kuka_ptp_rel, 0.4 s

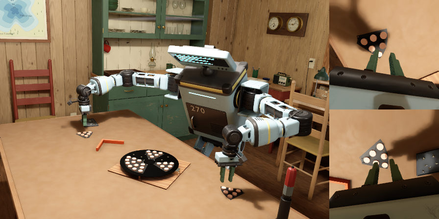R joints 119 78 -102 68 -85 79 18, 457 -658 69, 0 0 -100, -48 -88 0, 28. L joints 117 62 -98 110 -95 81 98, 475 328 70, 0 0 -100, 76 -64 0, 28. Torso joints 372. Base. Camera 1582 779 719, -77 -56 -29, -60 80 6

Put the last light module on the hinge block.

R: PTP_REL {A1 -2.94, A2 -1.05, A3 -0.47, A4 -1.39, A5 1.07, A6 -3.18, A7 -0.54}
